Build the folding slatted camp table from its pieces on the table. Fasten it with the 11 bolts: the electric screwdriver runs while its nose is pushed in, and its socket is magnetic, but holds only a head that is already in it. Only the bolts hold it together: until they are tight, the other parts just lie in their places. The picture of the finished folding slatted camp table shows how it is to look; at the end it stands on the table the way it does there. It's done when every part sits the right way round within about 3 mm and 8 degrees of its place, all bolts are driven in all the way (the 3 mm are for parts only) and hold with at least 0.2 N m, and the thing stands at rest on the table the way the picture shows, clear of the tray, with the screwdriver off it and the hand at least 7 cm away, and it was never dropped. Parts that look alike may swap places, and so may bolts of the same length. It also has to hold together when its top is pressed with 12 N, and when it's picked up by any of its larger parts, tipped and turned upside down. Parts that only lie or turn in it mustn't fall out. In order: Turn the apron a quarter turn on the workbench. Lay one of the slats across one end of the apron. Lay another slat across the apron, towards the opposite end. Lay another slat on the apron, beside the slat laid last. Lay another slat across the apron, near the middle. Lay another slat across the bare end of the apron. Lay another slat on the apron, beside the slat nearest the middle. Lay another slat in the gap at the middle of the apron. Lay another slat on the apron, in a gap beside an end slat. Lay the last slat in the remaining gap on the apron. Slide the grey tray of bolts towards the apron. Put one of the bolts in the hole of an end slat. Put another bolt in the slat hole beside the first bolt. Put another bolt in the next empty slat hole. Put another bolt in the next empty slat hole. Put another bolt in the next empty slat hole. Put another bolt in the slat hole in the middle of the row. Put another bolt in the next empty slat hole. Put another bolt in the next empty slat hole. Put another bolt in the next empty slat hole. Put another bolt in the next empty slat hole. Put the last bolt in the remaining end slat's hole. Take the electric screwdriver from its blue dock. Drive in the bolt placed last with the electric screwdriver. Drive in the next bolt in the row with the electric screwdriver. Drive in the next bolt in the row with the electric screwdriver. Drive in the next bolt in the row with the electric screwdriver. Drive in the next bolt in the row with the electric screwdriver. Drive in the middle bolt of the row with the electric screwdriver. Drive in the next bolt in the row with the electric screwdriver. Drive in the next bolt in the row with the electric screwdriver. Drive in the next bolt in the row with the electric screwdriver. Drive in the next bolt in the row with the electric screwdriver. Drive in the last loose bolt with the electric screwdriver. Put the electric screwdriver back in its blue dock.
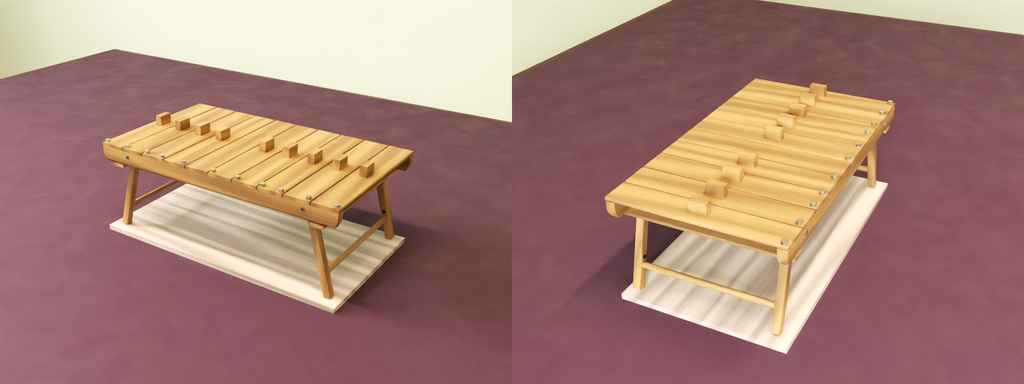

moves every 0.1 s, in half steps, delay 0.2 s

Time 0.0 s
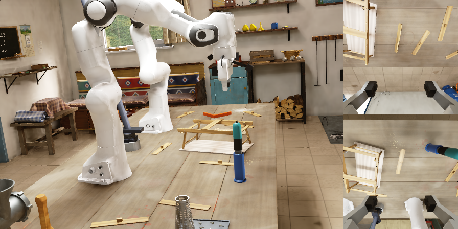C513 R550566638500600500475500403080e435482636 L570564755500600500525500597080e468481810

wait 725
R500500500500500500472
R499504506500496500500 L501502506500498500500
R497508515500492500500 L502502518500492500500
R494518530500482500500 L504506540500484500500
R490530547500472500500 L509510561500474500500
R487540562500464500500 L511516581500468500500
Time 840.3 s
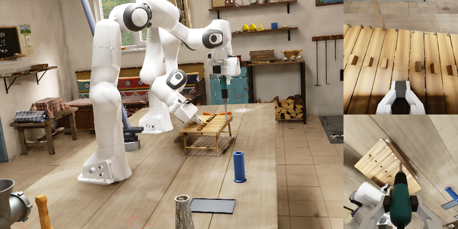C513 R557573710500600500552500415031e459489649 L525616707570569481474500403000e490487785

R500496500
R500486500
R501478504
R507474515
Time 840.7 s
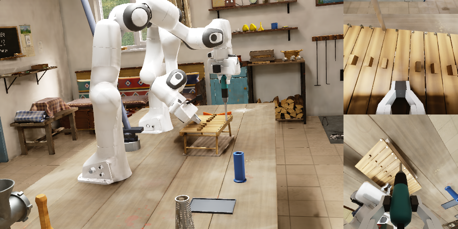C513 R557572710500600500551500414031e459489649 L525616707570569481474500403000e490487785

R513480532
R512496536
R511496530
R508496517
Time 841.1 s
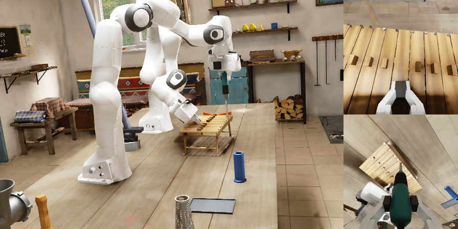C513 R559569713500600500551500414031e460490650 L525616707570569481474500403000e490487785

hold
R500498502
hold
hold
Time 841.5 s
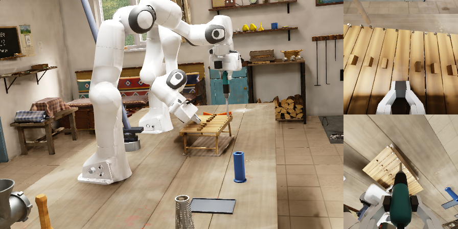C513 R560568717500600500551500414031e463491652 L525616707570569481474500403000e490487785

hold
hold
hold
hold
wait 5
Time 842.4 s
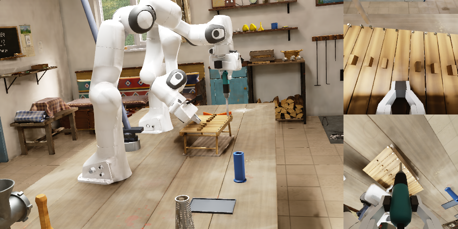C513 R560568717500600500551500414031e463491652 L525616707570569481474500403000e490487785

hold
hold
hold
hold
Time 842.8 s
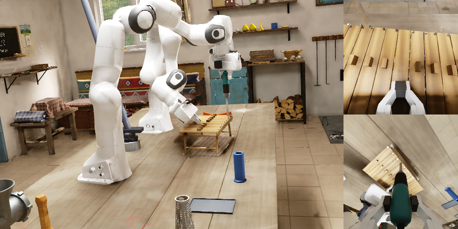C513 R560568717500600500551500414031e463491652 L525616707570569481474500403000e490487785

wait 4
R500500500
R498502500
R498506500
R500506502
R500506502
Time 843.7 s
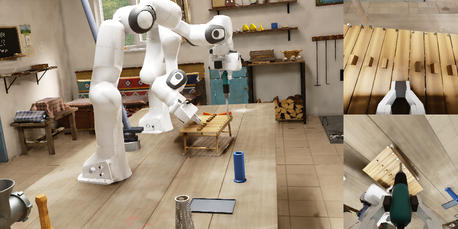C513 R560568717500600500551500414031e463491652 L525616707570569481474500403000e490487785

R500508500
R500508500
R500508500
R500512500
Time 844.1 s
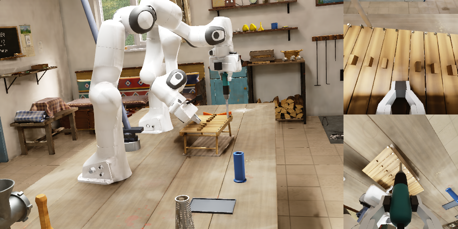C513 R560570718500600500551500414031e463491652 L525616707570569481474500403000e490487785

R500512500
R500512500
hold
R500512500
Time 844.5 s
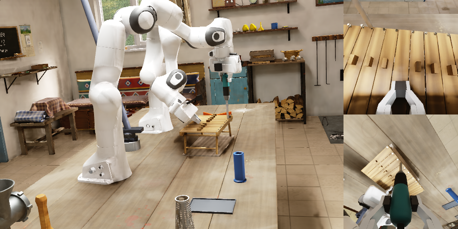C513 R560571718500600499551500414031e464492652 L525616707570569481474500403000e490487785

hold
hold
hold
hold
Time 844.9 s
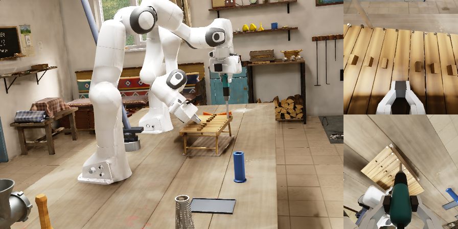C513 R560572718500600499551500414031e464492652 L525616707570569481474500403000e490487785

hold
hold
R500512500
hold
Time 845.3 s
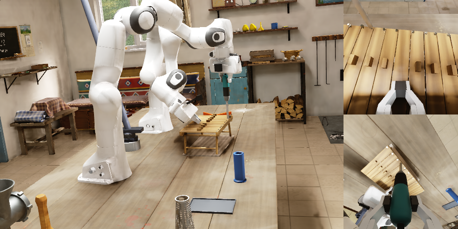C513 R560572718500600499551500414031e464492652 L525616707570569481474500403000e490487785

hold
hold
hold
hold
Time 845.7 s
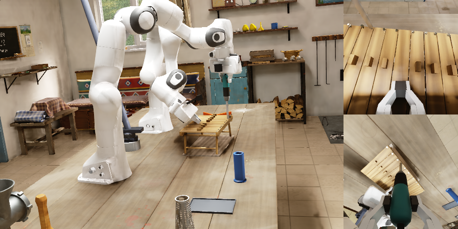C513 R560572718500600499551500414031e464492652 L525616707570569481474500403000e490487785

hold
hold
hold
R498512500
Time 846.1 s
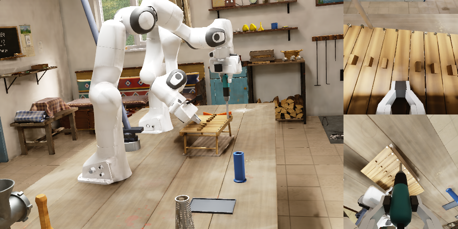C513 R560572718500600499551500414031e464492652 L525616707570569481474500403000e490487785

hold
hold
R500510500
hold
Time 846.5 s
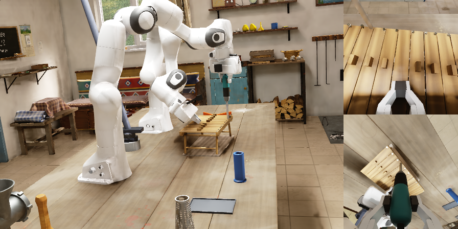C513 R560572718500600499551499414031e464492652 L525616707570569481474500403000e490487785

hold
hold
hold
hold
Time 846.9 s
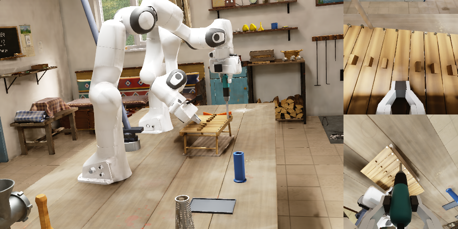C513 R560572718500600499551499414031e464492652 L525616707570569481474500403000e490487785

hold
hold
hold
hold
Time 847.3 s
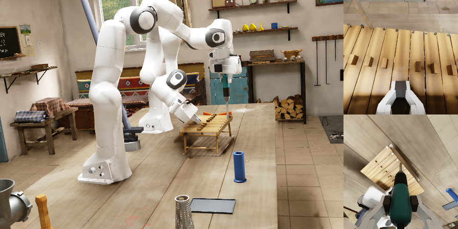C513 R560572718500600499551499414031e464492652 L525616707570569481474500403000e490487785

R500510500
hold
hold
hold
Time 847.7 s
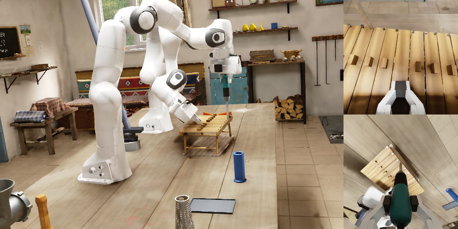C513 R560572718500600499551499414031e464492652 L525616707570569481474500403000e490487785

hold
R500510500
hold
hold
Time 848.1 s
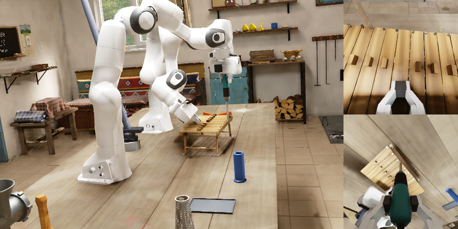C513 R560573718500600499551499414031e464492652 L525616707570569481474500403000e490487785

R498512500
hold
R500510500
hold
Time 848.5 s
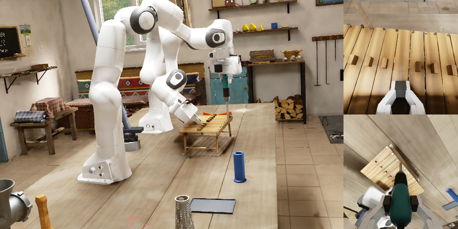C513 R560573718500600499551500414031e464492652 L525616707570569481474500403000e490487785

hold
hold
hold
hold
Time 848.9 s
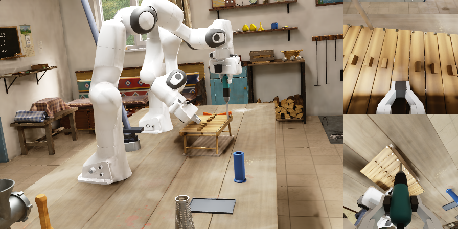C513 R560573718500600499552500414031e464492652 L525616707570569481474500403000e490487785

hold
hold
hold
R500506500
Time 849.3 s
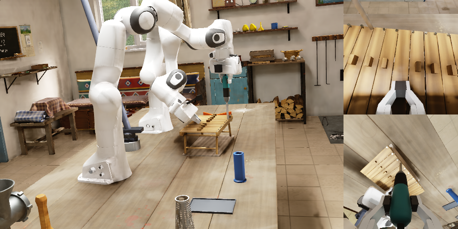C513 R560573718500600499551500414031e464492652 L525616707570569481474500403000e490487785

R500496500
R500494500
R500506500
R500512500
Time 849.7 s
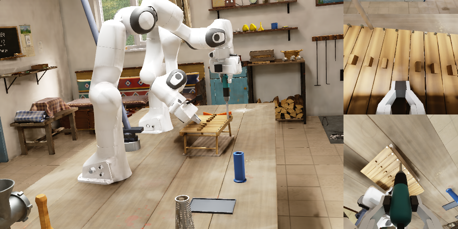C513 R560572718500600499551500414031e464492652 L525616707570569481474500403000e490487785

R500514500
R500512500
R500512500
R500508500
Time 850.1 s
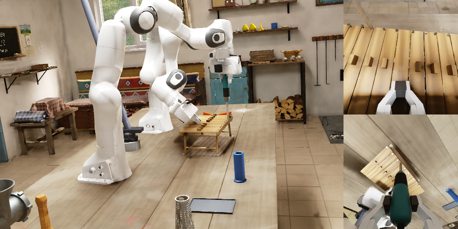C513 R560573718500600499552500414031e464492652 L525616707570569481474500403000e490487785

R500500500
R500490500
R500482500
R501476506
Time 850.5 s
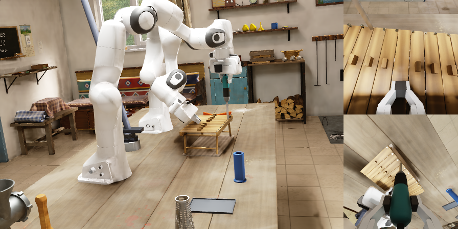C513 R560572718500600499551500414031e464492652 L525616707570569481474500403000e490487785

R506474517
R509484525
R511494524
R508496519
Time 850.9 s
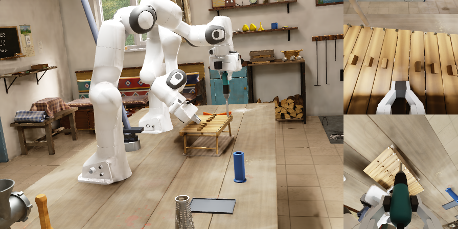C513 R561569719500600500551500414031e464492652 L525616707570569481474500403000e490487785

hold
hold
hold
hold
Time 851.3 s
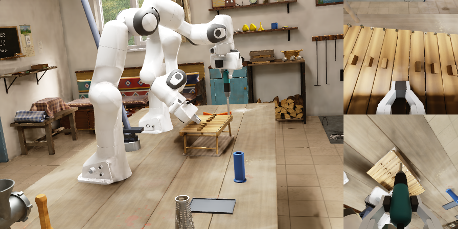C513 R562568723500600500551500414031e466493654 L525616707570569481474500403000e490487785

hold
hold
hold
hold
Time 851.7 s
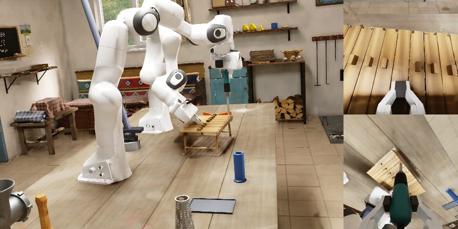C513 R562568723500600500551500414031e466493654 L525616707570569481474500403000e490487785

hold
hold
hold
hold
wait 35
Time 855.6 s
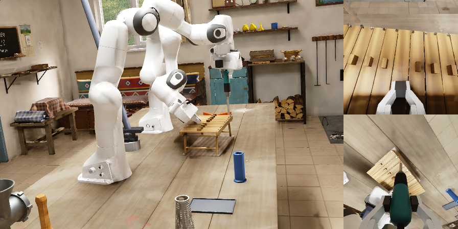C513 R562568723500600500551500414031e466493654 L525616707570569481474500403000e490487785

hold
hold
hold
hold
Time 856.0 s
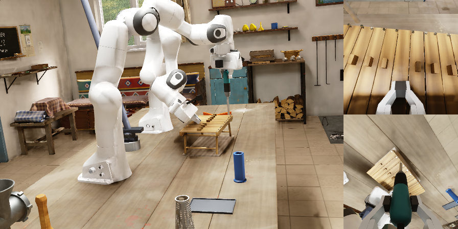C513 R562568723500600500551500414031e466493654 L525616707570569481474500403000e490487785

hold
hold
hold
hold
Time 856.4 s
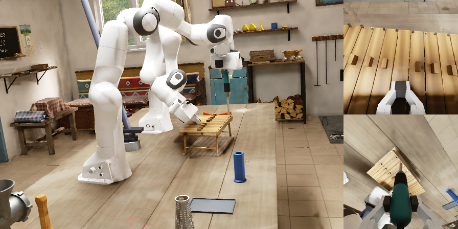C513 R562568723500600500551500414031e466493654 L525616707570569481474500403000e490487785

R500500500
R502504500
R502508500
R500508498
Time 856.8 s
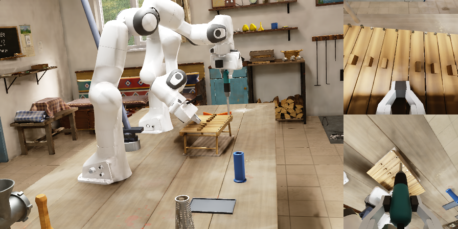C513 R562568723500600500551500414031e466493654 L525616707570569481474500403000e490487785

R500506498
R500506498
R500508500
R500508500
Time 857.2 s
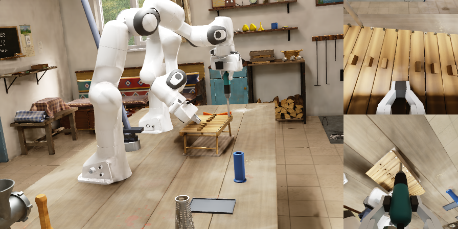C513 R562570722500600500551500414031e466494654 L525616707570569481474500403000e490487785

R500512500
R500514500
R500516500
R498516500
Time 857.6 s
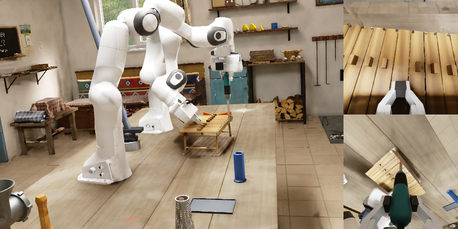C513 R562571722500600500551500414031e467494654 L525616707570569481474500403000e490487785

hold
hold
R500516502
hold
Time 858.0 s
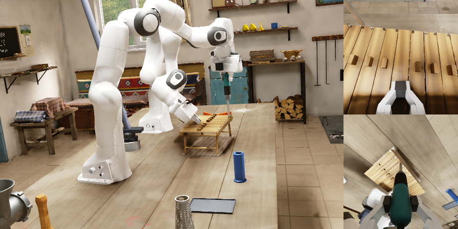C513 R562571722499600499551499414031e467494654 L525616707570569481474500403000e490487785

hold
hold
hold
hold
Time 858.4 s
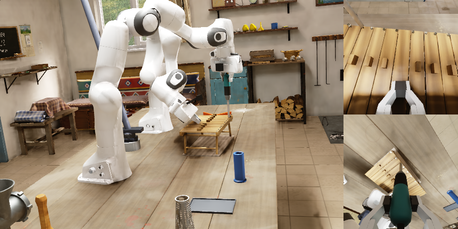C513 R562572723500600500551500414031e467494654 L525616707570569481474500403000e490487785

hold
hold
hold
hold
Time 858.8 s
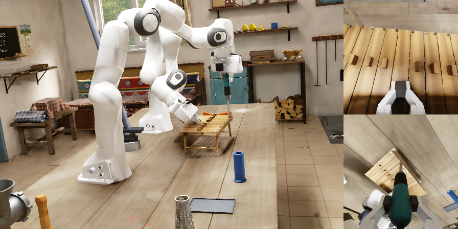C513 R562572723500600500551500414031e467494654 L525616707570569481474500403000e490487785

hold
hold
R498512498
hold
